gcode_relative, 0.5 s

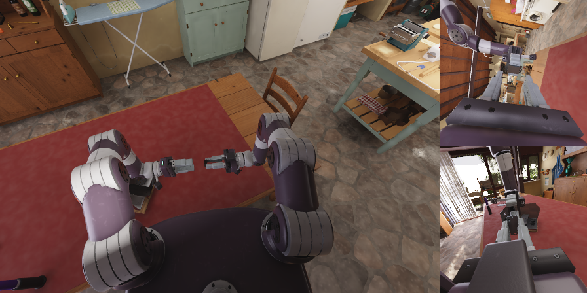R 402 -8 1014, 0 100 0, 100 0 1, 20. L 402 70 1016, 0 -100 0, 0 0 -100, 45. Base. Camera 13 -9 1757, 53 -7 -84, -13 -99 0

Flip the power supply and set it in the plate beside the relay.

T1 G91 G1 X0.0 Y0.0 Z0.0 A0.0 B0.0 C0.0 S0.5
T2 G91 G1 X-0.5 Y-4.5 Z0.3 A0.0 B0.0 C0.0 S45.7
